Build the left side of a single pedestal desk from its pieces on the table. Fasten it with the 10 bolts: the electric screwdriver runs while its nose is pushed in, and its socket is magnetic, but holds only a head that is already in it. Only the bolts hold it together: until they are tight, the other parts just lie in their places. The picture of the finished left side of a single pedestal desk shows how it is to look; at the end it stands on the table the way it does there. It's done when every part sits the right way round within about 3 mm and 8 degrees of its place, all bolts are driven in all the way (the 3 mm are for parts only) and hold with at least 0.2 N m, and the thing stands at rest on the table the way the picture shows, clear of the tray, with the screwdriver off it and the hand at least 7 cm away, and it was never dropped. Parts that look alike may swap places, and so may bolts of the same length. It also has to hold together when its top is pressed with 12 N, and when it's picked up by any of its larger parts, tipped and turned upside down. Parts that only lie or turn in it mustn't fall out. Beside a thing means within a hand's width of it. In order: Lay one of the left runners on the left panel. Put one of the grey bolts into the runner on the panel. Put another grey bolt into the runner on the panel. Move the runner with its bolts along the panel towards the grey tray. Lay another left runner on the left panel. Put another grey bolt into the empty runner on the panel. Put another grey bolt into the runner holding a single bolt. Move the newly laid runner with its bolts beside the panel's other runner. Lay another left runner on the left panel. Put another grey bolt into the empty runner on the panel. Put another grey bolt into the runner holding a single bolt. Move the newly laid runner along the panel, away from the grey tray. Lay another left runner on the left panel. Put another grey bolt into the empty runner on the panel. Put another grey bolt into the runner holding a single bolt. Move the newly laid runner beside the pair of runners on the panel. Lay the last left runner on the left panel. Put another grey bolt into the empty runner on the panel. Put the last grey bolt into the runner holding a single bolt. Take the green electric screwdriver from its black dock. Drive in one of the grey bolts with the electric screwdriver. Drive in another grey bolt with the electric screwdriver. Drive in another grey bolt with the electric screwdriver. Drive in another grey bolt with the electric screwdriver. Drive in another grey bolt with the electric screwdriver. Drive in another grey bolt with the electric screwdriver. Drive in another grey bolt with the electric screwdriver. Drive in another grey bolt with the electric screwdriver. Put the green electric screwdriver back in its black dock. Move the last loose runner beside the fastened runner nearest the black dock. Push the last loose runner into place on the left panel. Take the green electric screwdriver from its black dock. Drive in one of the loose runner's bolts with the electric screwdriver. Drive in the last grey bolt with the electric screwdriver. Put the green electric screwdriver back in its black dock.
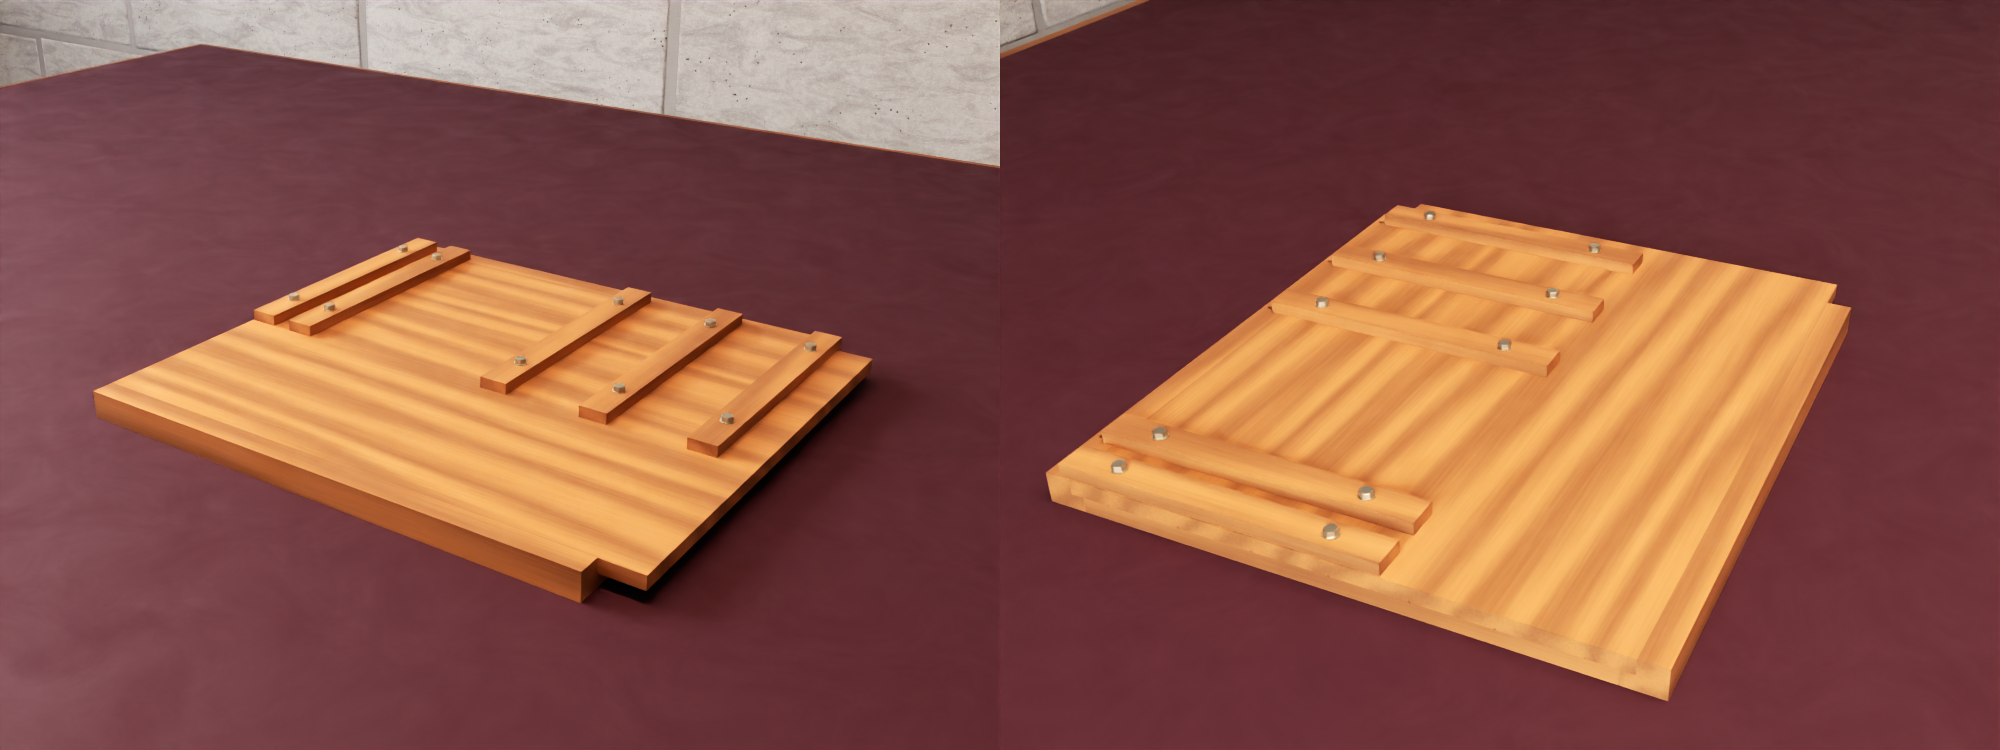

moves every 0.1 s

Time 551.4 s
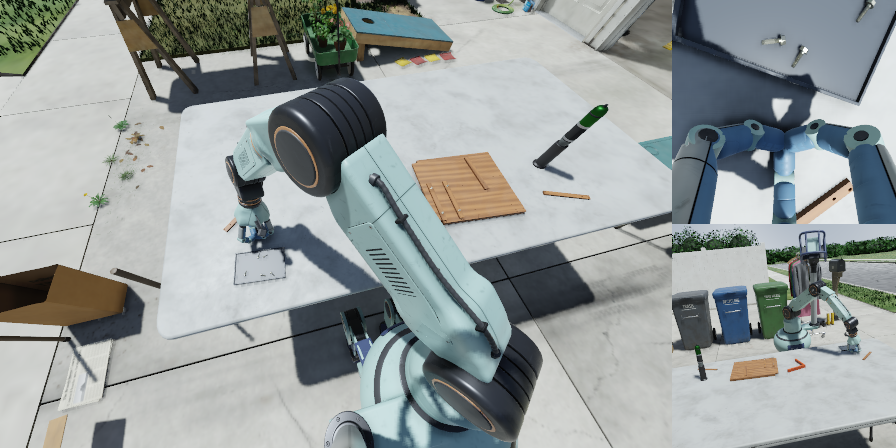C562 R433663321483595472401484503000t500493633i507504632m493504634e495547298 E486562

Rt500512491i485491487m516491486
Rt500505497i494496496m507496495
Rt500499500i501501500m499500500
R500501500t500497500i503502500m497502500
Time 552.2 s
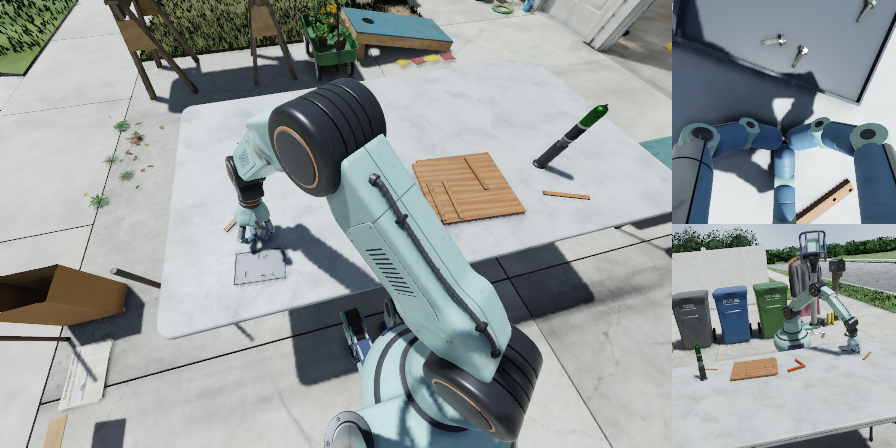C562 R433663321483595472401484503007t500489633i510506632m490506633e495547298 E486562

Rt500496500i501501500
hold
R500500500t500497500i502501500m497501500
R499497501500497500500
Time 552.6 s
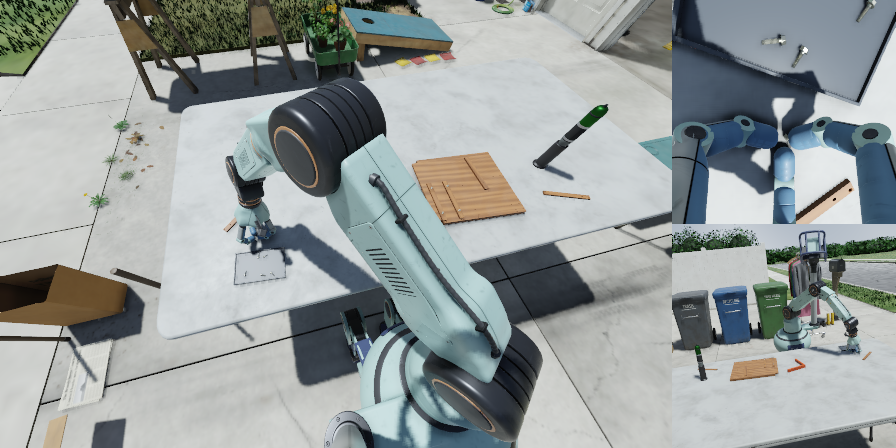C562 R433663321483595472401484503012t500485632i511507632m488507633e495547298 E486562

R499492501501493500500m498500500
R498490502501484500500t500501500m501500500
R496490504501475500500
R495492505501470500500
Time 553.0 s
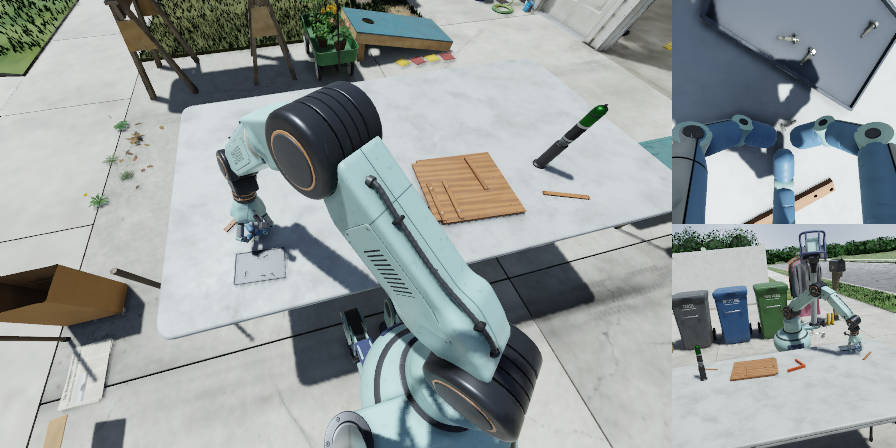C562 R432660322490595470404484479014t500485633i512507632m487508633e493548298 E486562

R495493505500468500500t500501500
R496495504499473499500
R497496503499481500500
R498498501499490500500
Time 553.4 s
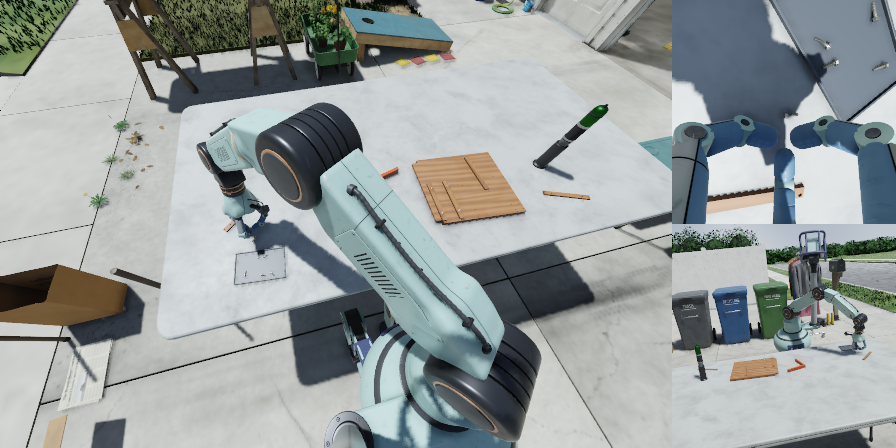C562 R431657324503595468419483444013t500486633i512507632m487508633e489554298 E486562

hold
R500500500
hold
hold
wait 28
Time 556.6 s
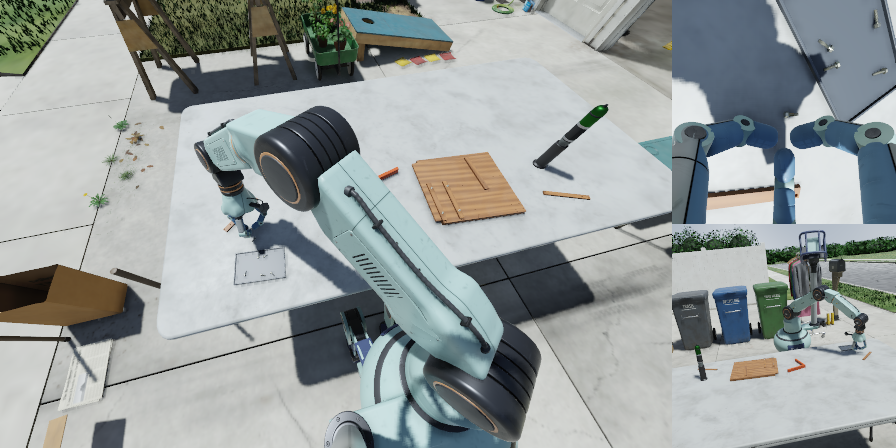C562 R431657324504595468421483442013t500486633i512507632m487508633e489555298 E486562

R501501499500504500500
R501502497501512501500
R503504495500523501500
R504506493498532501500
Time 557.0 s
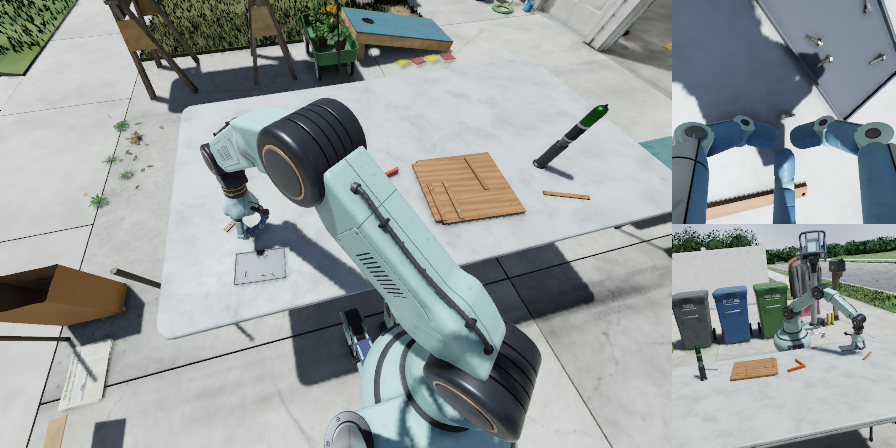C562 R431658323497595468411483458013t500486633i512507632m487508633e491552298 E486562

R505508493497535501500
R504508494496533501500
R503508496496524500500
R502508498498512500500
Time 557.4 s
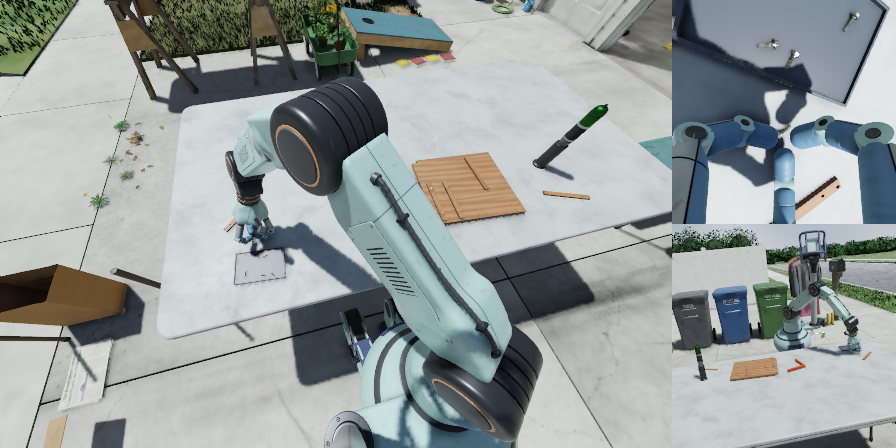C562 R432661320481593468402481503013t500486633i512507632m487508633e495547298 E486562

R501507499499504500500
hold
hold
hold
hold
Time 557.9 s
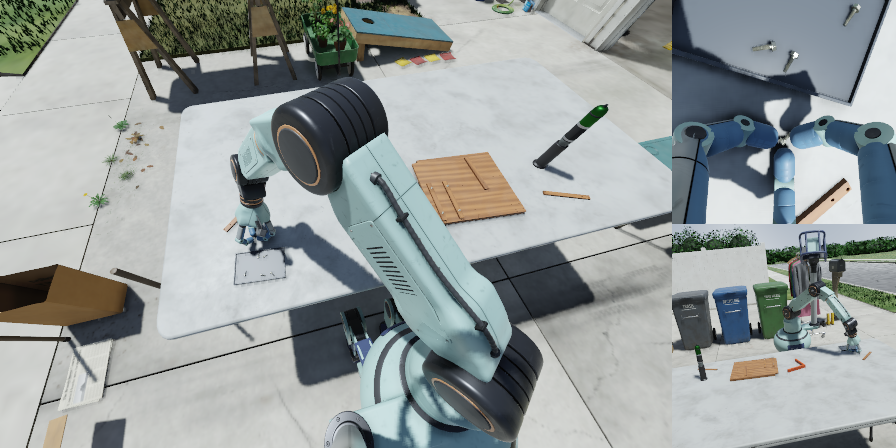C562 R432663320480593468402481507013t500486633i512507632m487508633e496547299 E486562

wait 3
Rt500505500i496498500m504497500
hold
Rt500505500i496498500m504497500
Rt500505500i496497500m505497500
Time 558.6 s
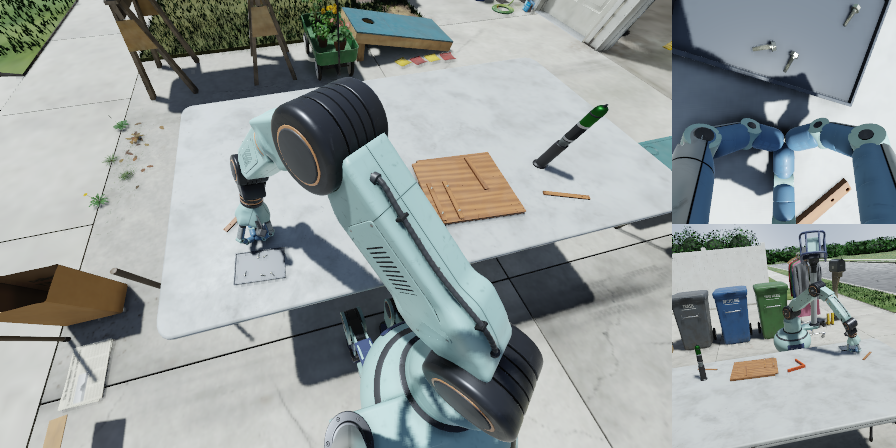C562 R432663320480593468402481507003t500491633i509505632m491505633e496547299 E486562

Rt500505500i496497500
Rt500504500i496497500m504498500
Rt500502499i498499499m503498498
Rt500504497i495497496m506496495
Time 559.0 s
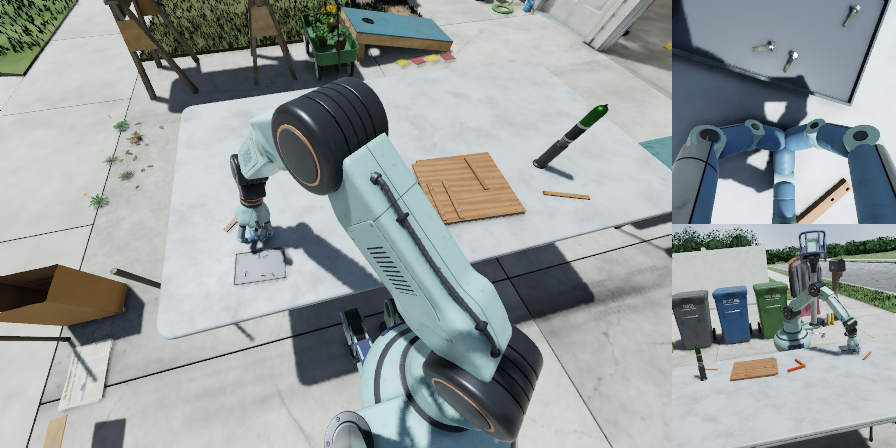C562 R432663320480593468402481507000t500493634i507504634m493504634e496547299 E486562

R500501500t500504496i495497495
Rt500506496i494496495m507496494
Ri493496495m508495494
hold
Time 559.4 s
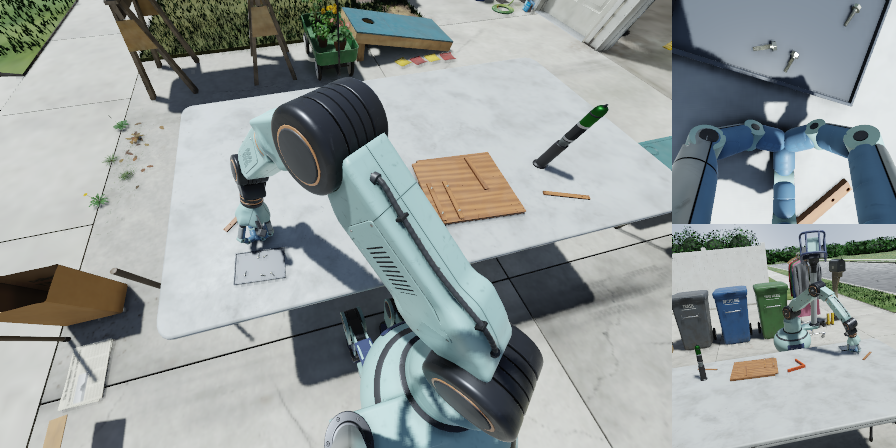C562 R432663320480593468402481507000t500493634i507504633m493504634e496547299 E486562

R500501499t500506496
hold
hold
R500501500
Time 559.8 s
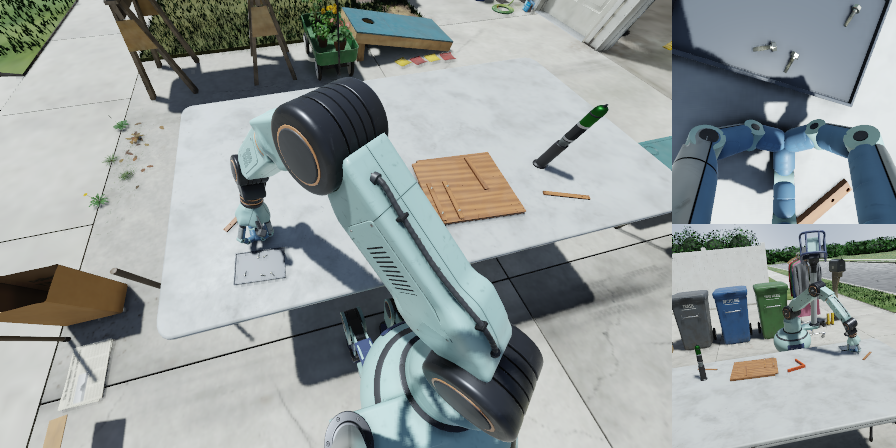C562 R432663320480593468402481507000t500493634i507504633m493504634e496547299 E486562

hold
hold
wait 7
Rt500511492i487492489m515491488
Rt500514489i484490485m518490483
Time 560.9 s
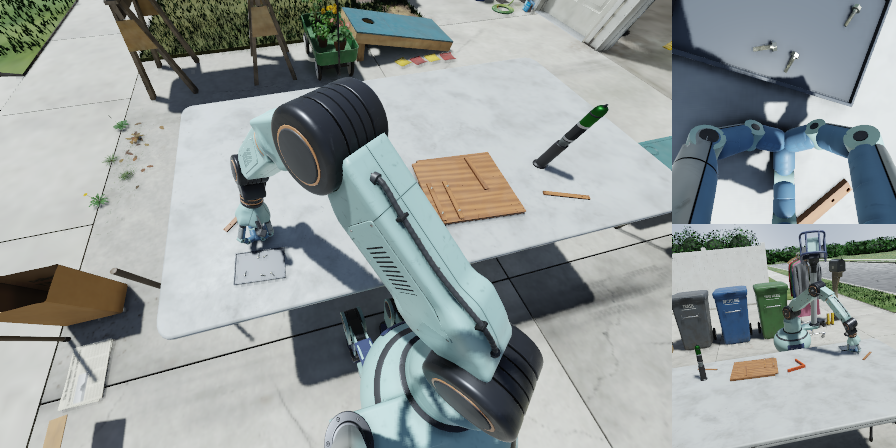C562 R432663320480593468402481507000t500493634i507504633m493504634e495547299 E486562

Rt500507495i492495494m509495493
Rt500499500i500500501m499500500
Rt500497500i502501500m498501500
Rt500495500i504502500m496502500
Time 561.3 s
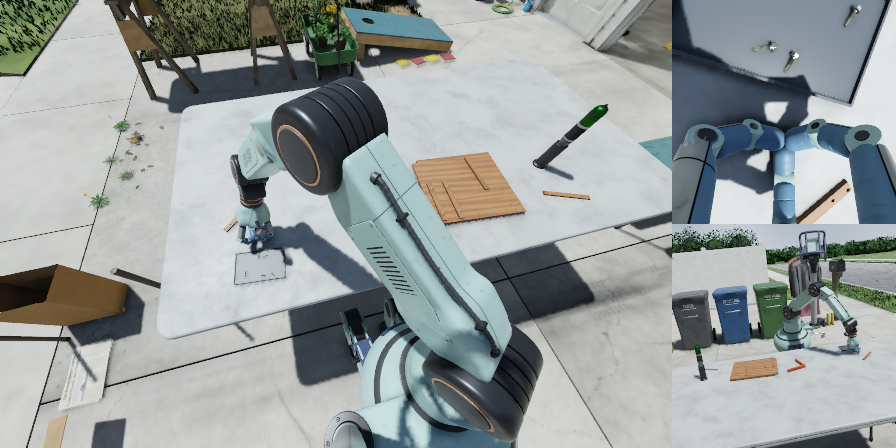C562 R433663320480593468402481507002t500491634i508505633m492505634e496547299 E486562

hold
Ri501501500
Rm497502501
Rt500498501i500501500m496502501
Rt500496501i502501500m495502501
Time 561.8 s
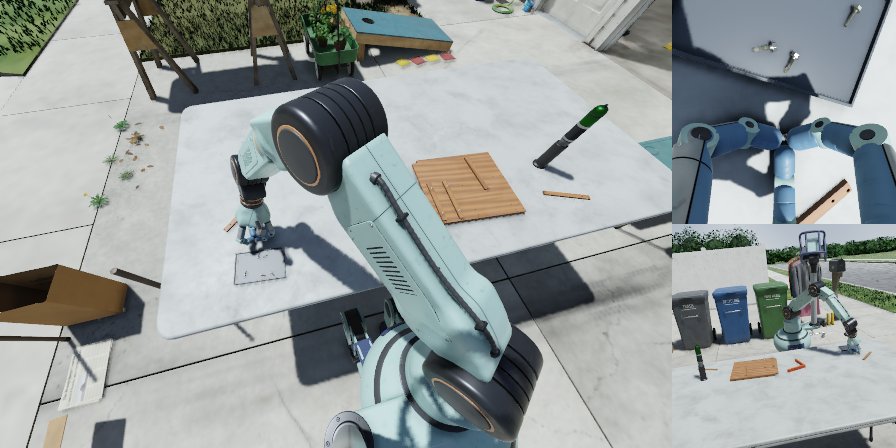C562 R433663320480593468402481507007t500489633i510506633m490506633e495547299 E486562

Rt500495500m496502500
hold
Rt500496500i501500500m497501500
R499498500501497500500i501500500
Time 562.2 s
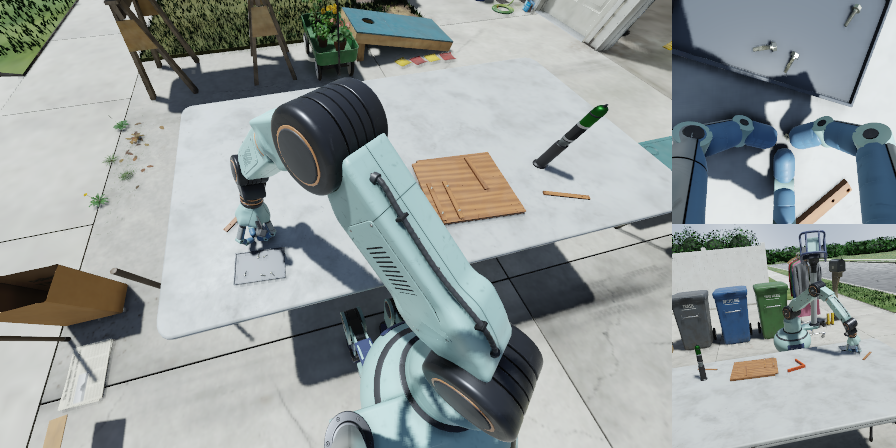C562 R433663320480593468402481506014t500484632i512507633m487508632e495547299 E486562

R499493501502493500500
R497490502502485500500t500501500m500500501
R496490504503475500500t500502500m502499500
R496492505504470499500t500502500
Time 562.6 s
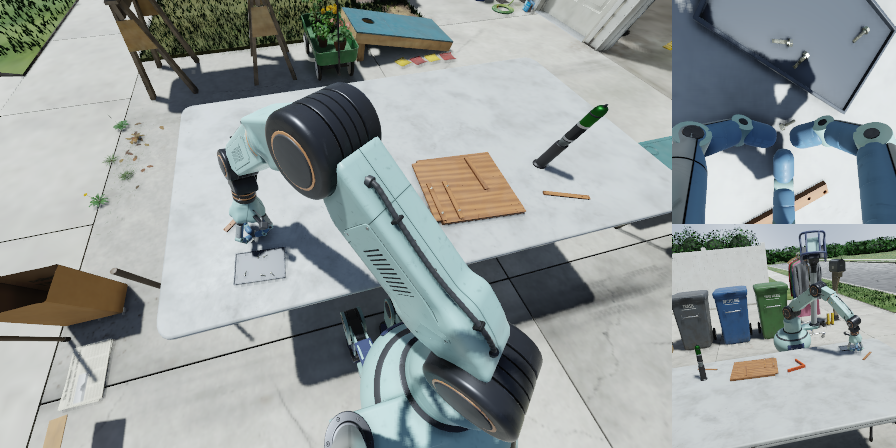C562 R431659321490594468404482477014t500485633i512507633m486508633e494548298 E486562

R495492505503467499500
R496495504501471499500
R497497503500479499500
R498498502500488499500
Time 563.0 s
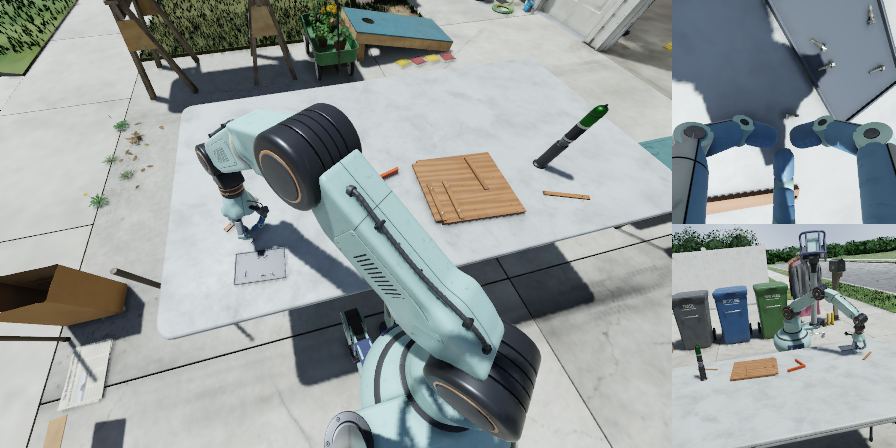C562 R430657323503595468420483443013t500485633i512507633m487507633e489554298 E486562

hold
R500500500500499500500
hold
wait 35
R500500499501499501500
